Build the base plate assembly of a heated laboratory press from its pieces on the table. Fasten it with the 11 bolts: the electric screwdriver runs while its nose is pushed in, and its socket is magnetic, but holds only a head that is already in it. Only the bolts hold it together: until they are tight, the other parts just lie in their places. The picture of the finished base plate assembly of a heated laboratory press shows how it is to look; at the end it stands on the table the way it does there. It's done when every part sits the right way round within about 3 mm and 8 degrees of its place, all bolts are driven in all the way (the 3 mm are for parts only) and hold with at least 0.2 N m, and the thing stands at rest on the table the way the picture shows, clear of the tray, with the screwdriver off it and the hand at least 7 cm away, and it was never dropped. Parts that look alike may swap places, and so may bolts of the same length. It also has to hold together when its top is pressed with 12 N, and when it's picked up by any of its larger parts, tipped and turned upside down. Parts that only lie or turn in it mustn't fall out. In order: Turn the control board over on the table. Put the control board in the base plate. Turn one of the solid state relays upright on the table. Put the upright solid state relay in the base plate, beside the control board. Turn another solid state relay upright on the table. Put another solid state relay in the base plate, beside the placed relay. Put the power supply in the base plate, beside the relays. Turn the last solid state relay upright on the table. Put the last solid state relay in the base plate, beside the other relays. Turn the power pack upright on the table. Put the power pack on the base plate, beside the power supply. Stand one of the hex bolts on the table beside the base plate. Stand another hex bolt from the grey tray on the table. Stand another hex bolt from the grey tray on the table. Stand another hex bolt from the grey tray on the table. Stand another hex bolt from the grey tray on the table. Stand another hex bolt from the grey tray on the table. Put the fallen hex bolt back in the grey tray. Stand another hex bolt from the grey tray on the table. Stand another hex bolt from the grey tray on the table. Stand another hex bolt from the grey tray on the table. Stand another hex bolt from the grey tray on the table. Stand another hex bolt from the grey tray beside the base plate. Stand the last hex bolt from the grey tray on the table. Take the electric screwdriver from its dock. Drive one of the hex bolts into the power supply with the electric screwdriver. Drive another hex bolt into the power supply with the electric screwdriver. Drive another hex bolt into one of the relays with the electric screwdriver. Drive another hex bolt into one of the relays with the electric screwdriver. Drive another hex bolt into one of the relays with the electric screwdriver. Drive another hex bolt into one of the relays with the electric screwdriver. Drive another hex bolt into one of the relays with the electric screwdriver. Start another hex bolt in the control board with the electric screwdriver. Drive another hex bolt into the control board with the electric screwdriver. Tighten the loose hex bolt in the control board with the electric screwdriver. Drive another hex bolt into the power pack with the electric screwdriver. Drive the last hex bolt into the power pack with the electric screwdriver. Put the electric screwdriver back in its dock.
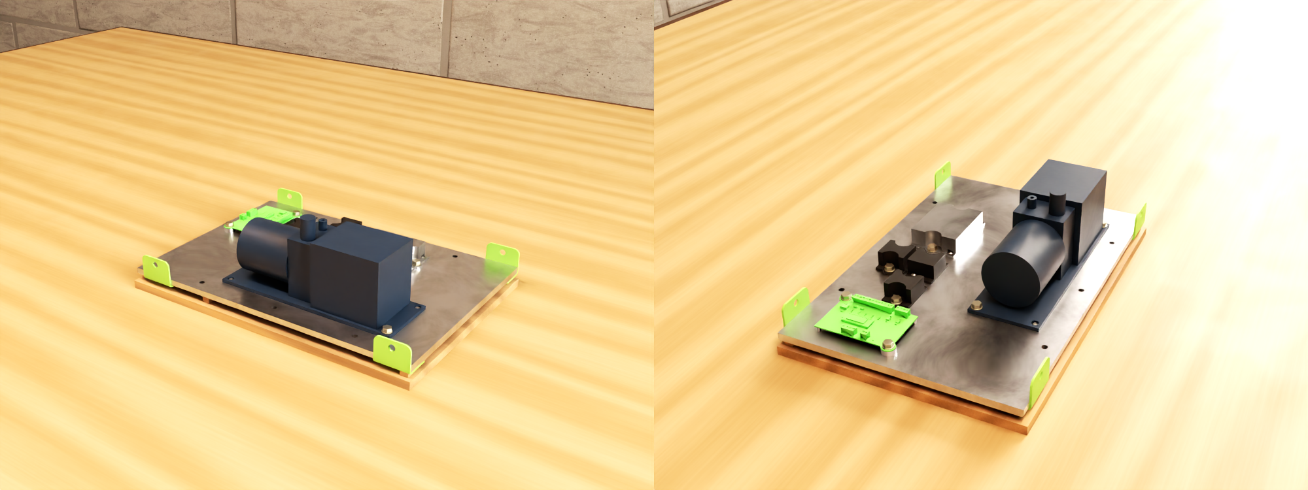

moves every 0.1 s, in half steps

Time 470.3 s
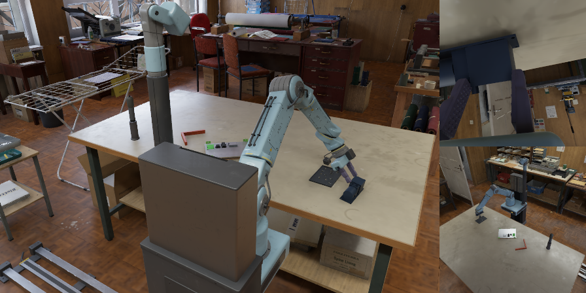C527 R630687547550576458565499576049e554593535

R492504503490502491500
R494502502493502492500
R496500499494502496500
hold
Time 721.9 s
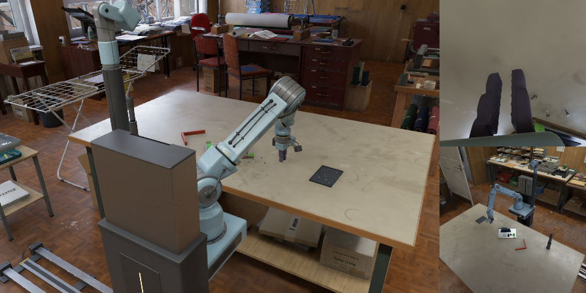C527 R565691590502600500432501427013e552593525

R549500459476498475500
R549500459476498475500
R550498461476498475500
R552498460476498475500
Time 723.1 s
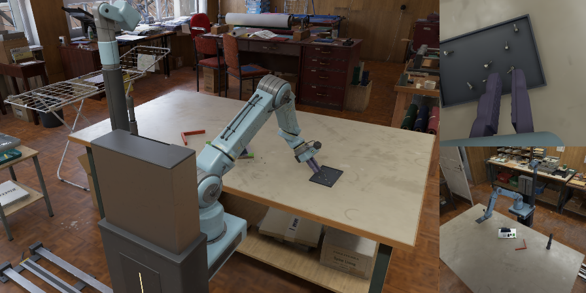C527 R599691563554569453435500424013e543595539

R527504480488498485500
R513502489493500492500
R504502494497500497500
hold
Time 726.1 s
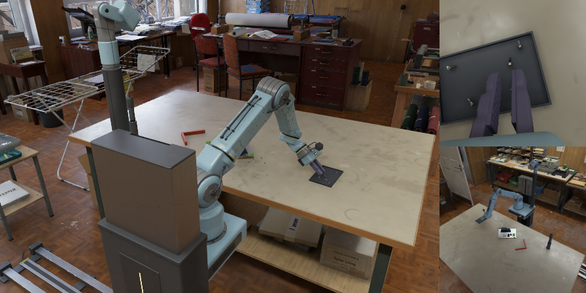C527 R602691561558564450435500424013e543597542

R511510490
R516514486500504500500
R516516486500504500500
R513516489500504500500
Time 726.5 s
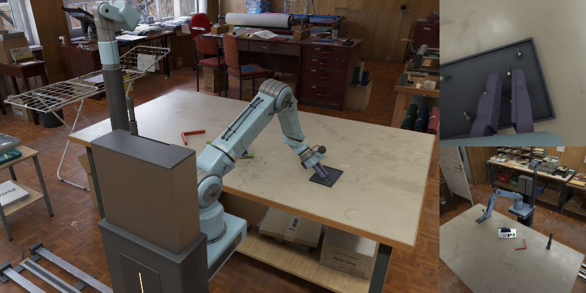C527 R604694559557564449433500426013e545599541

R507514491
R504510494
hold
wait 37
R500502500500500500494
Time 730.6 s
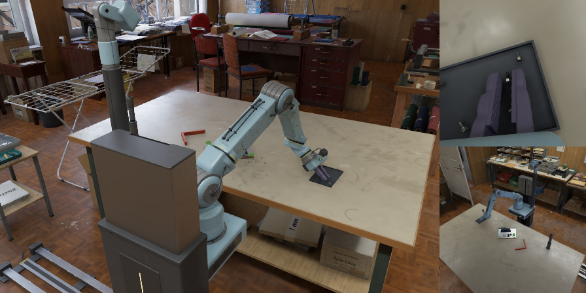C527 R605696557556564448432500427013e547601541

R500502500500500500494
R502502499501500502487
hold
R500502500500500500500
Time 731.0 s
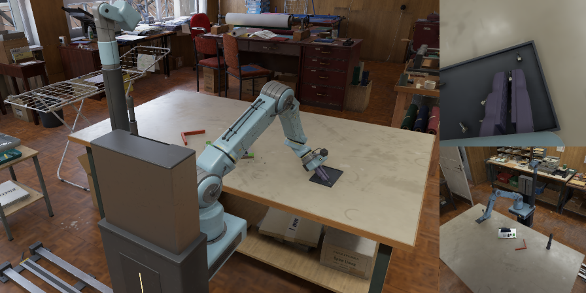C527 R606696557556565448432500427006e547601541

hold
hold
R500496500
R497490503501500502500
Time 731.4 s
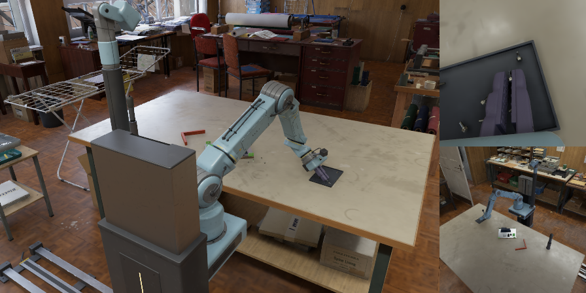C527 R606696557556564448432500426006e547601541

R490476512506504504500e499484485
R478466523510506509500
R464468536516508515500
R452474549521512518500
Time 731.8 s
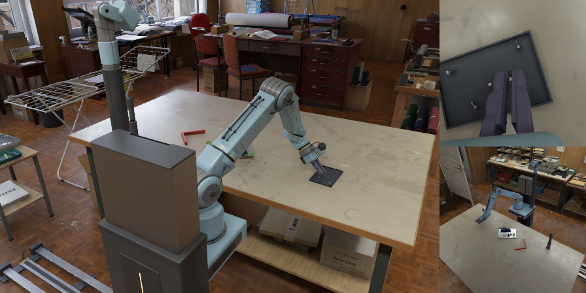C527 R601690562550572451429500429006e545596538

R444480556525514521500
R442484559525514521500
R444492556525514521500
R444494558526514520500e508496487
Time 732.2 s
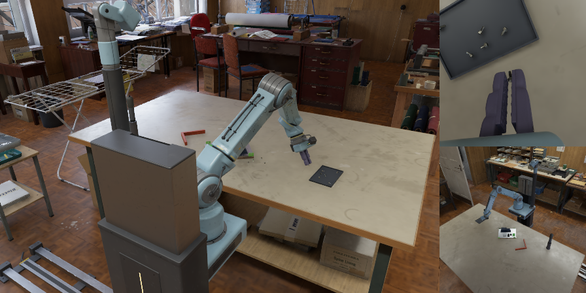C527 R588687575533586461422501437006e544593536

R444496558528514520500
R446498558528514518500
R444500558528514518500
R443502561529514517500
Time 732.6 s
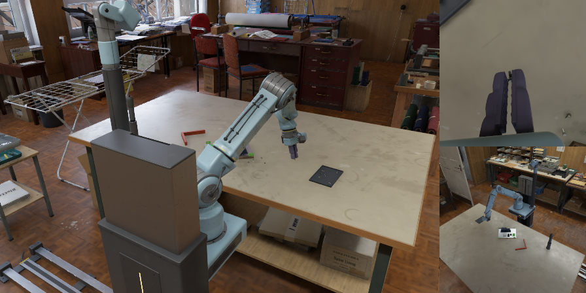C527 R576686588517596478416503446006e545592534

R445504560531512516500
R445504560531512516500
R445504560531514514500e514510493
R444506563531514514500
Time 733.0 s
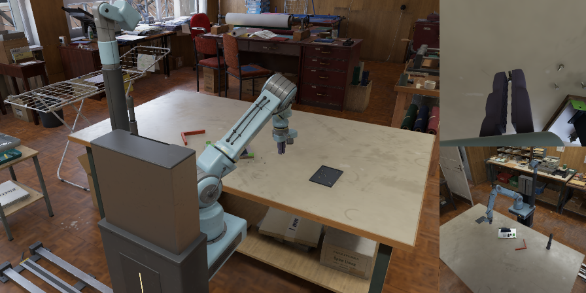C527 R564686601505600500410504456006e547594533

R446508562530512513500
R447508559532512512500
R445512560534512511500
R447516559533514509500
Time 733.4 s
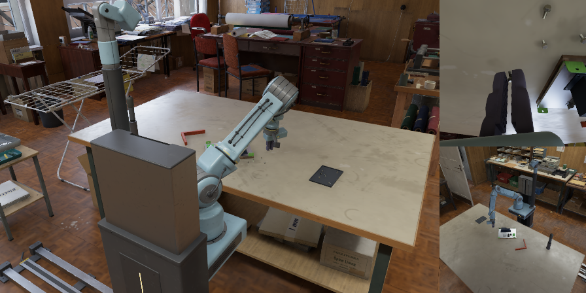C527 R552688615497597523406505465006e548596534

R451524558531512508500
R454528550528510507500
R469526537519508506500
R480522522511504502500
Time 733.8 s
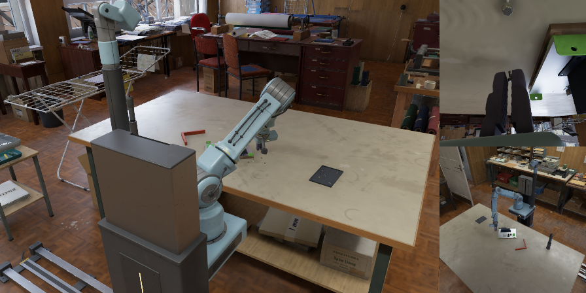C527 R542693626494591542404506474006e547598539

R493512509
hold
R502500499
hold
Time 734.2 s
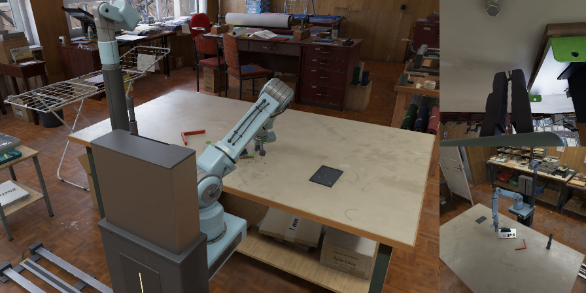C527 R542695627494590544403506475006e546599540

hold
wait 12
R500500500501500502500
R500502500499500504500
R500504500500502506500
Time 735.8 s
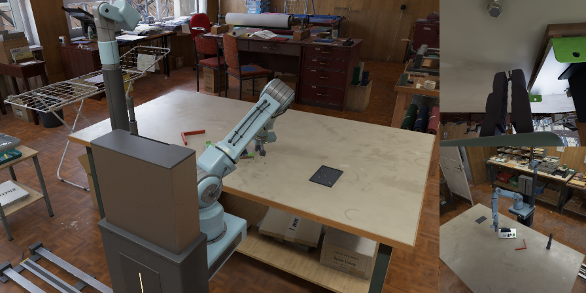C527 R542695627493590544403505475006e547600540

R498506501499502509500
R498508501499500509500
R501508502498500507500
R498504501
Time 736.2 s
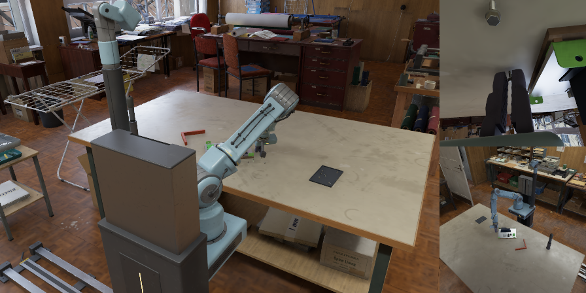C527 R542697627488589543403499475006e550603539

R500504500
R500504500
R500500500
hold
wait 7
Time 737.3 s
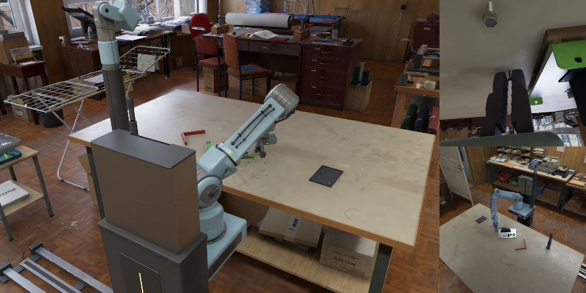C527 R541697627488590543403499475006e551603539

R500500500500500500508
hold
hold
hold
R500500500500500500514
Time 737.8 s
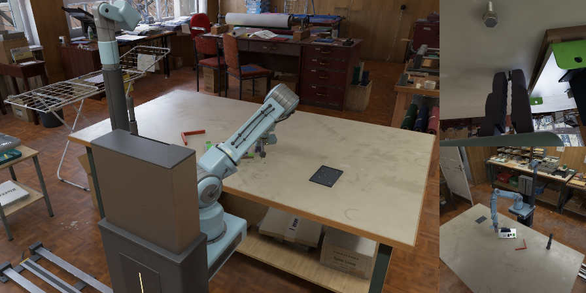C527 R541697627488590543403499475007e551603539

R500500500500500500503
hold
hold
R500500500500500500504
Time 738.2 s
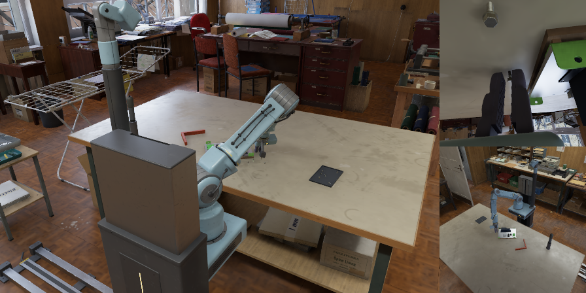C527 R541697627488590543403499475009e551603539

hold
hold
R498498501
R496494499
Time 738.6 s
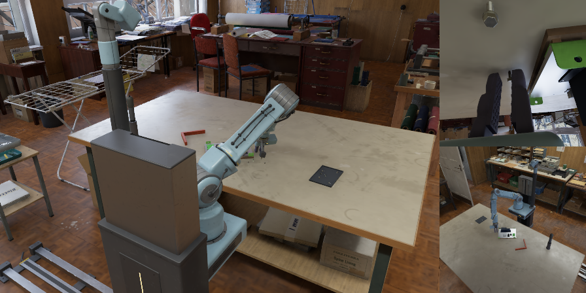C527 R541697627488590543403499476013e550603539

R496484499
R497474499
R500472500
R500478500
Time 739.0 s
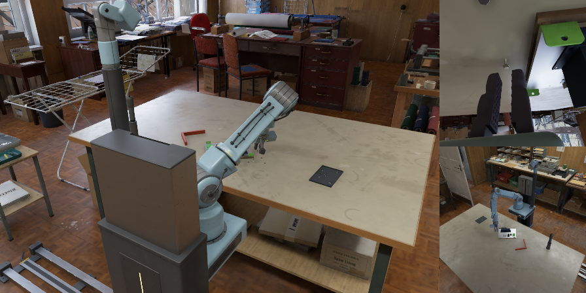C527 R541692627488590543403499475013e550600537

R500488500
hold
hold
hold
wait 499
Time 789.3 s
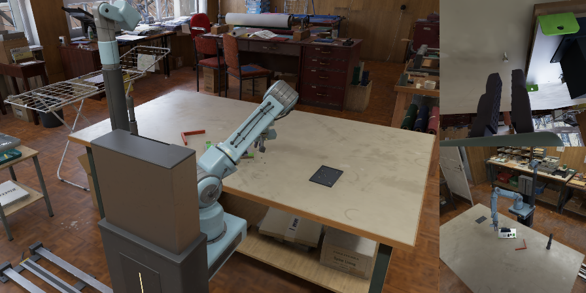C527 R541690627488590543403499475013e549600537

R506500500497496499500
R515500499495492498503
R529502498488488496503
R542502498483482493495
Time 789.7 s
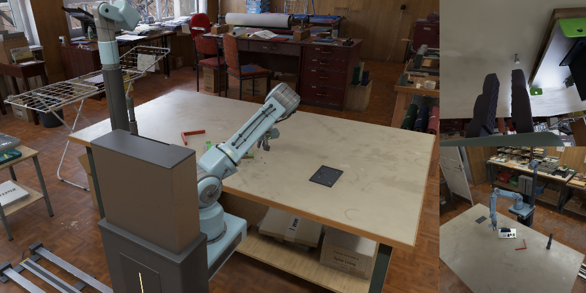C527 R545691626487593536405499468015e551602537

R550502497480478492500
R554502496480476490500
R556502495479476488500
R555500493479476488500
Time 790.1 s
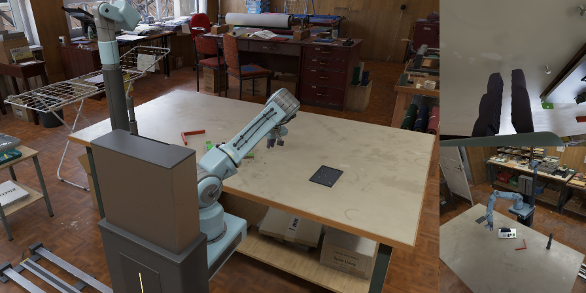C527 R557691625489598519412500452012e552608541

R554500491478476487500
R554502489480476486500
R550500486480476486500
R549500482480476486500
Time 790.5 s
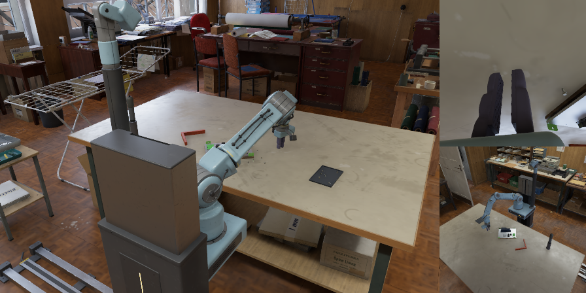C527 R569691622497600502423499436012e550612547

R546500481481476483500
R548500479483476483500
R546500475484474480500
R542500470484476480500e497496499
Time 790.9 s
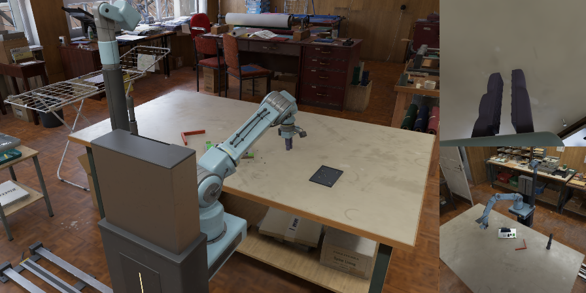C527 R579691617512599490436500423012e548613550

R538500469484476480500
R539500467486476479500
R536500464488474479500
R534498458488476479500
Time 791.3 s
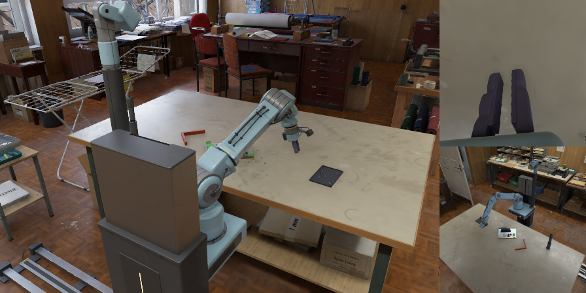C527 R587691609529594484452500412012e547610548

R531498457488476479500
R532500452490476478500
R531500451492476477500
R529498449492476477503
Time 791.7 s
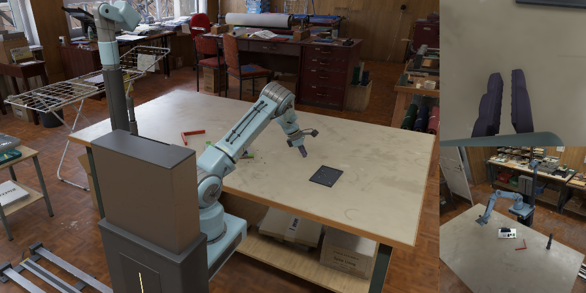C527 R594691599548587484469500405012e546603544

R524498449494476477500e499466473
R523498445494476477495
R524498443496476476500
R520500442498474475500
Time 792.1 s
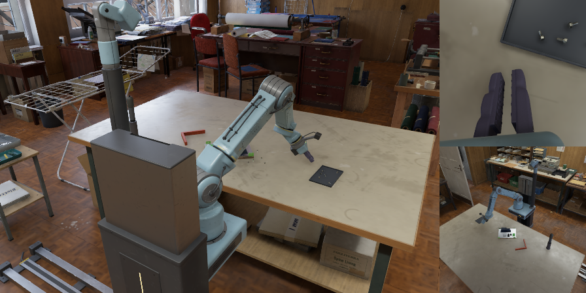C527 R599691587565576492487500401010e545595538

R518502443498476477500
R515502448498478477500
R512504462498484484500
R507504472500490489500
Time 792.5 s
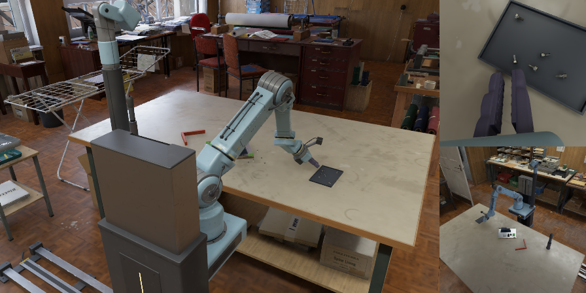C527 R602691577575566501502500400010e543591534

R505502485500494494500
hold
hold
R500500500
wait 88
R504502501
